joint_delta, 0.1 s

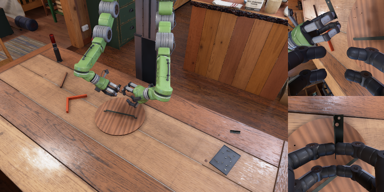R joints -18 17 23 43 83 -123 -29, 431 90 873, -43 53 -73, 13 84 53, 0, tips 18 -7 130, 18 6 130, -18 6 130, -18 -6 130. L joints 30 -1 64 15 104 -138 -66, 477 211 953, 1 -86 -51, 1 51 -86, 26, tips 18 21 130, 18 -21 131, -18 -21 131, -18 21 130. Torso joints 810. Base. Camera 1108 758 1710, -61 -42 -68, -56 83 0

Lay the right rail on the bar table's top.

R475508486535449490368500t500504498i500492496m500493496r500509495 L509513496489504488504499t500500500i500500500m500500500r500500500 B500500500
